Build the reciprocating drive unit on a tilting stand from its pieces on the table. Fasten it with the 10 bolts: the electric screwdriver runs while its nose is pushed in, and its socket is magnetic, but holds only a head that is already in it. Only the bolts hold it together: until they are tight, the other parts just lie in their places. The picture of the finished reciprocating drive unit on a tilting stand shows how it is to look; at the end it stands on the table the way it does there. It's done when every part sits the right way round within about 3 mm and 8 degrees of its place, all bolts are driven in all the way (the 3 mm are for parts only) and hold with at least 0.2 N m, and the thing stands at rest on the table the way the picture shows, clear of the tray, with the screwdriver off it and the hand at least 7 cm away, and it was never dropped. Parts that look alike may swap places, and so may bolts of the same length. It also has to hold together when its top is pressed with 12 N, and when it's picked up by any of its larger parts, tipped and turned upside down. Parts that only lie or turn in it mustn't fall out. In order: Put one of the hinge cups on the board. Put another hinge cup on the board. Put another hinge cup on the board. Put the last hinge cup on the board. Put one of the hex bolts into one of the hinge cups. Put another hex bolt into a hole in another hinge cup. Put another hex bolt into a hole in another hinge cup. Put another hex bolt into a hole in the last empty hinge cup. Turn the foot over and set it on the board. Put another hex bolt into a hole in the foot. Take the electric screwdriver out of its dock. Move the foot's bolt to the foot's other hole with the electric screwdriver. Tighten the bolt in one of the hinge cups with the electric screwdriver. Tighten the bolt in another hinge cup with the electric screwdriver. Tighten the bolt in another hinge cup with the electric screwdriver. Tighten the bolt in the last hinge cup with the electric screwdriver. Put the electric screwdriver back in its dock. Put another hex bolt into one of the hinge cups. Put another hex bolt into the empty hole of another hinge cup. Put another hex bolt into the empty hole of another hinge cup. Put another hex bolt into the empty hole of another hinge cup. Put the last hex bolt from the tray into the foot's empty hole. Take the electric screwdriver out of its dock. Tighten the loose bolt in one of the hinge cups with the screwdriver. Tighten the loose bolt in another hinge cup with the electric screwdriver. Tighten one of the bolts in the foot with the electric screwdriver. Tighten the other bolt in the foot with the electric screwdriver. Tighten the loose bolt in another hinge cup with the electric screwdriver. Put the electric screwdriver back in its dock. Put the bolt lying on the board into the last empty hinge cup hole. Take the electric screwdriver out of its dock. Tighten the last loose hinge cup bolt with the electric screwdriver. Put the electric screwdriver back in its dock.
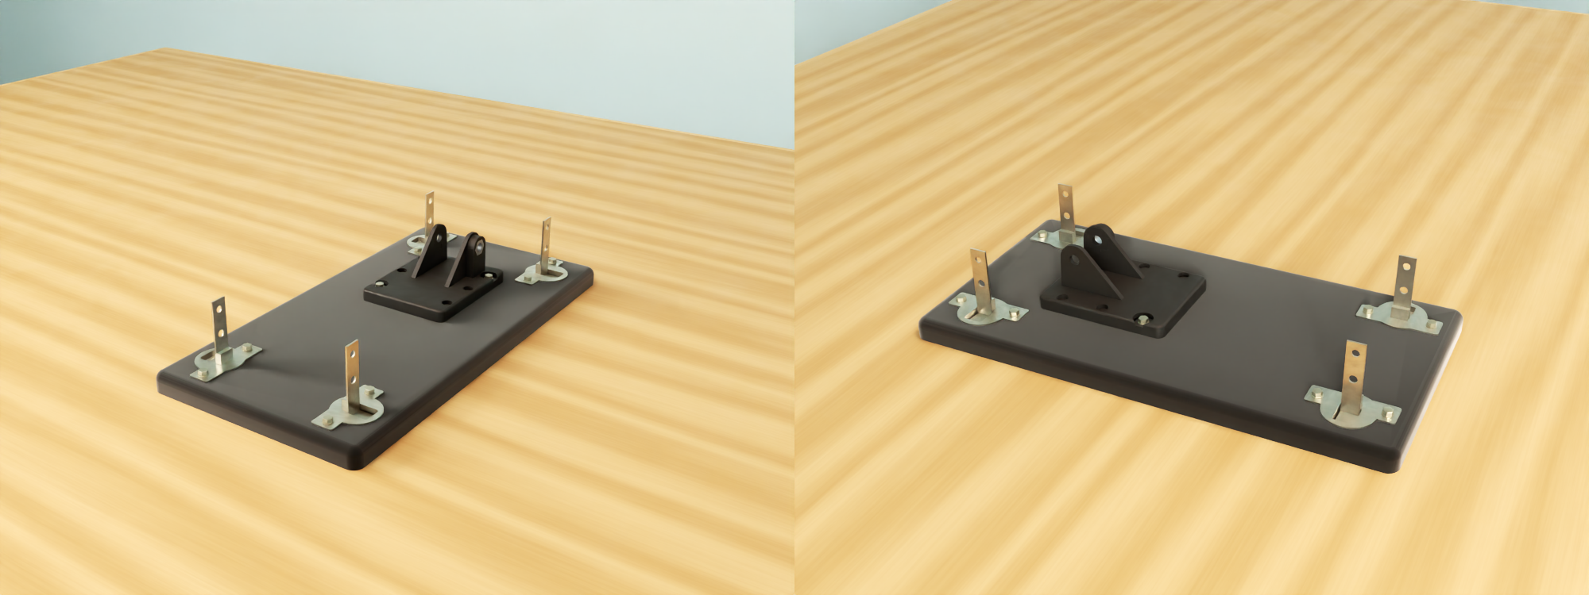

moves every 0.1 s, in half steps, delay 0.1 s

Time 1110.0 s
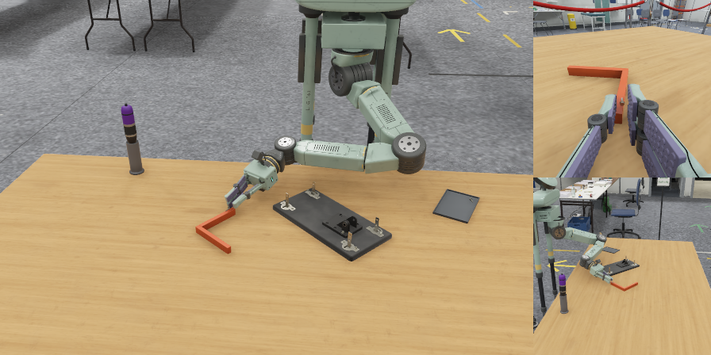C531 R478689540438526426423500564013e604666564

R494504490500504500500
R492504490
R494504492500502500500
R495502495
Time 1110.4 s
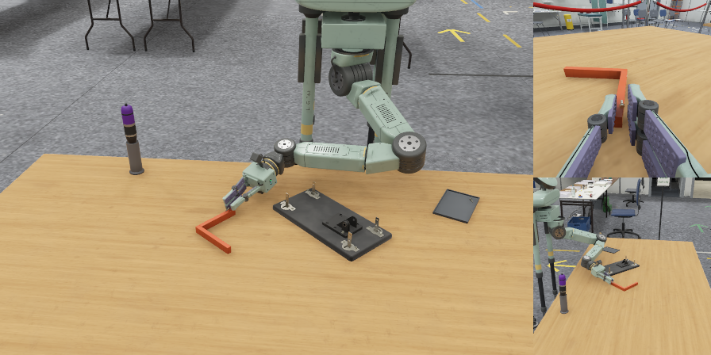C531 R477690538436526427425500566013e604665564

hold
hold
R500502500
hold
hold
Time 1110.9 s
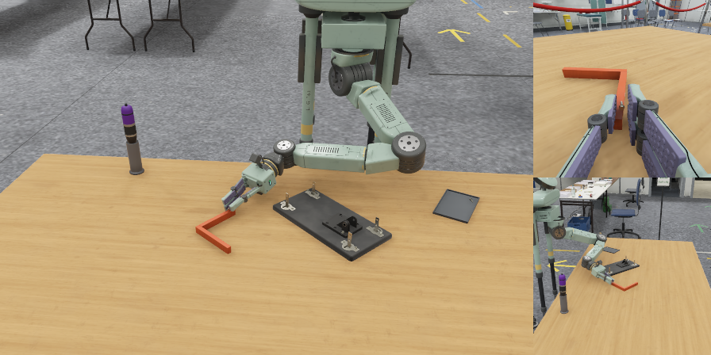C531 R476690538436526427425500566013e604665564

hold
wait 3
R500500500500500500487
hold
hold
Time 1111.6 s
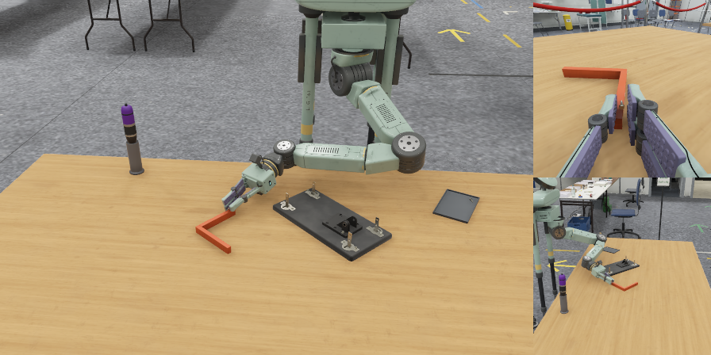C531 R477691538436526427425500566006e604665564

hold
hold
hold
hold
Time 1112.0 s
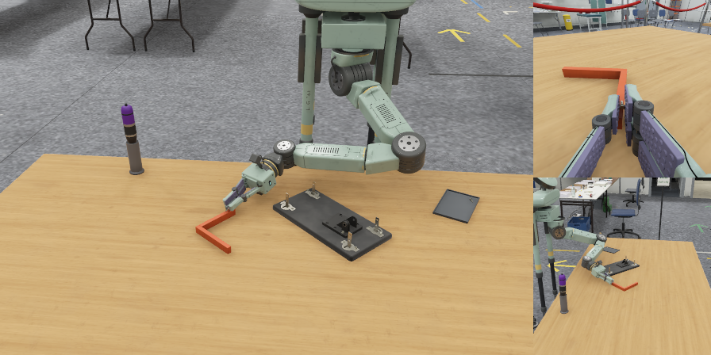C531 R477691538436526427425500566005e604665564

hold
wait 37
R500498500
R498494500
R500484500
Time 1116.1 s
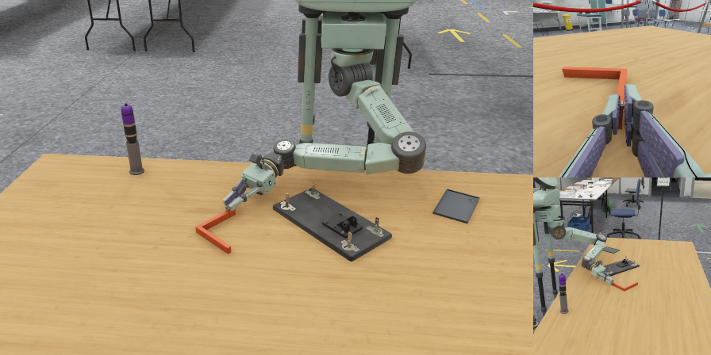C531 R476690538436526427425500566005e604665564

R500472498
R504466499502500499500
R506468499508500494500
R510478502513498489500
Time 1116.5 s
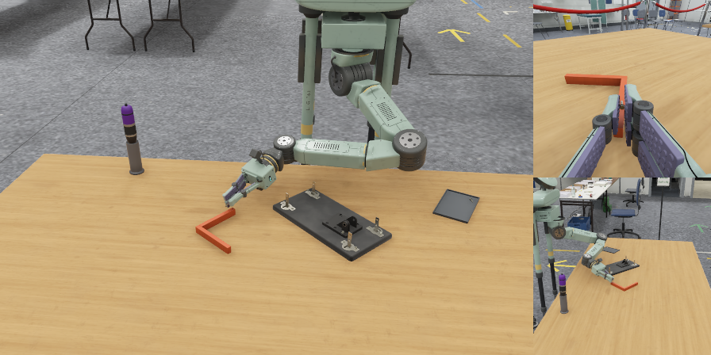C531 R477684538437529428425500566005e604660562

R512488503516498485500
R512496503516498485500
R512498503518498484500
R511498505518498484500
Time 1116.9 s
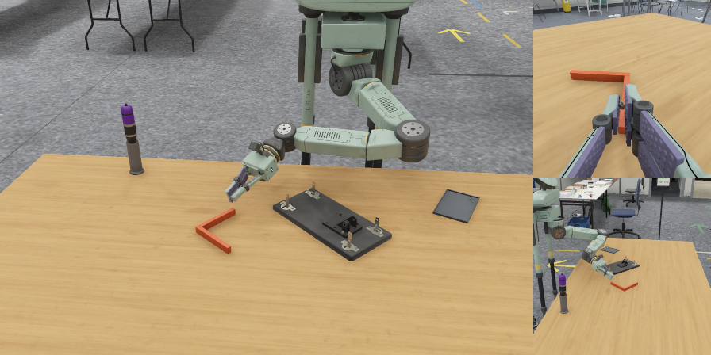C531 R480683538441543431424500565005e603651560

R514496503518498484500
R514496501518498484500
R514498501518498484500
R514498503522492487500
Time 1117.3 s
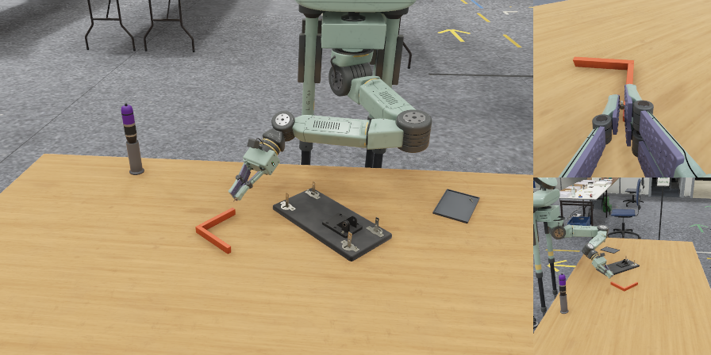C531 R482682539448558437423501564005e602643558

R514498503528484495500
R512498503536474505500
R514498503540464514500
R514498503543454517500
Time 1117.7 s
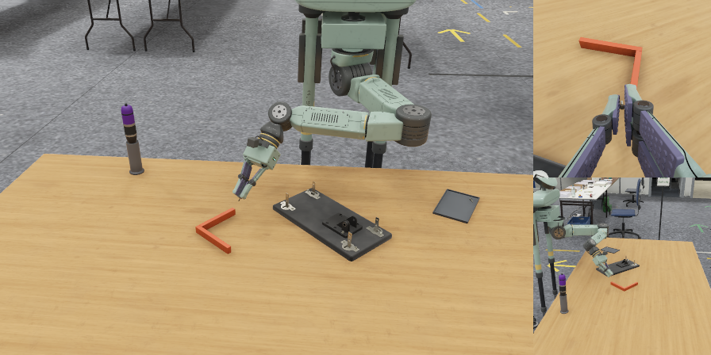C531 R485681540456570444416489552005e600643558

R514498503541450516500
R512498503541448516500
R514498503539446516500
R514498503536446513500
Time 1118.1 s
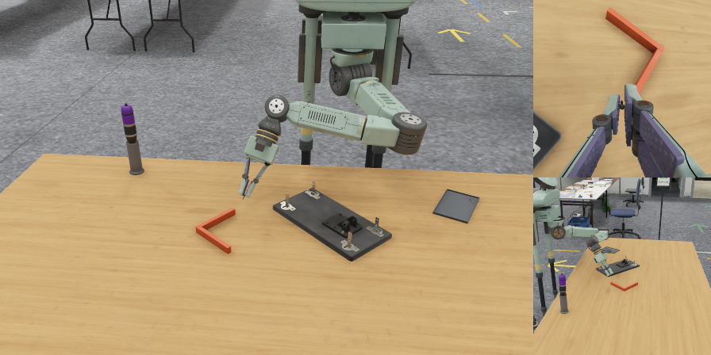C531 R488681540467582454406466508005e596649557

R511500505534446511500
R511500505535444509500
R514498503535440509500
R514496501532440506500e477488492
